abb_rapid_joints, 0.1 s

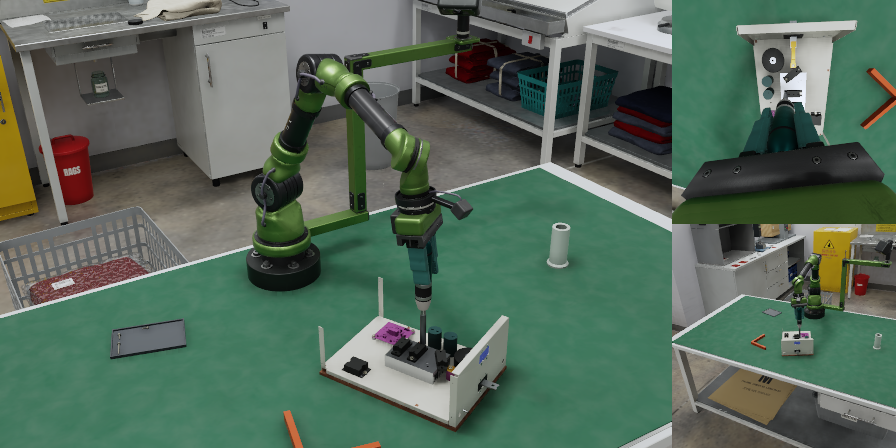R joints -27 23 -25 87 -8 78 121, 460 80 210, 11 8 -99, 58 -81 0, 30. Camera 1417 -569 905, -79 40 -46, 47 88 -4
MoveAbsJ [-27.3,22.6,-25.2,87.0,-7.5,78.4,121.3], vmax, fine, tool0;
g_MoveTo 30.1;

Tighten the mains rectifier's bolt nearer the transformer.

MoveAbsJ [-27.2,22.7,-25.2,87.1,-7.4,78.1,121.4], vmax, fine, tool0;
g_MoveTo 0.1;
